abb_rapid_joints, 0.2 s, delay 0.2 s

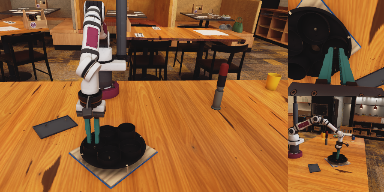R joints 1 55 67 -21 71 166, 505 -11 71, -4 -1 -100, -11 -99 1, 13. Camera 1101 59 519, -89 13 -44, 13 99 4
MoveAbsJ [1.0,54.9,67.3,-20.5,71.1,166.3], vmax, fine, tool0;
g_MoveTo 13.1;

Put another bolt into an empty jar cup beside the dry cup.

MoveAbsJ [5.4,50.6,73.3,-18.0,71.5,140.3], vmax, fine, tool0;
